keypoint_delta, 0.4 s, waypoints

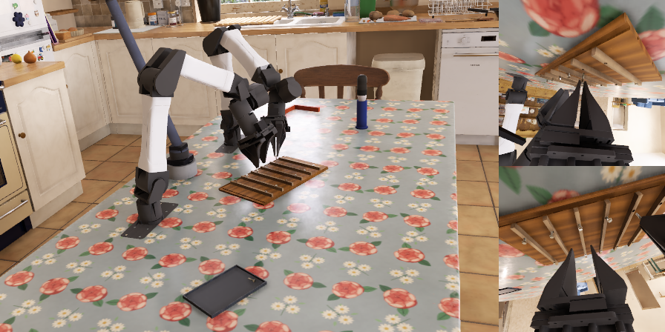R -12 569 1415, 43 88 -21, 63 -12 77, 30. L 43 579 1506, -12 70 -70, 98 0 -18, 6. Camera 1389, -3 38 92, 100 7 0

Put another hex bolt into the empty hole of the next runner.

R536498463484501493487507492 L498504500496500502505500500
